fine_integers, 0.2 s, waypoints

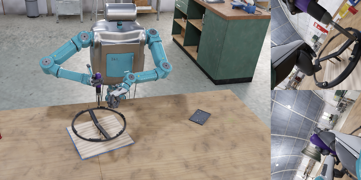R 536 -157 309, 45 79 40, 87 -50 1, 0, tips 66 96 78, 21 30 77, 5 27 63. L 613 -136 146, 52 -26 -82, -52 66 -54, 4, tips 18 -33 107, 18 -61 108, 7 -43 75. Base. Camera 1921 -369 1093, -82 23 -52, 24 97 5
53604,-15726,30900,-11801,-6943,-18237,0,6612,9552,7823,2092,2998,7677,502,2750,6342,61325,-13560,14646,-9655,24786,-6238,359,1773,-3349,10656,1800,-6069,10777,665,-4346,7462,0,0,0

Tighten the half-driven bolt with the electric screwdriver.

53658,-15704,30381,-11917,-6963,-18164,0,6423,9530,8014,2173,3078,6569,566,3282,5718,61375,-13492,14613,-9657,24787,-6233,303,1774,-3329,10661,1851,-6075,10761,662,-4354,7481,27,-74,-2
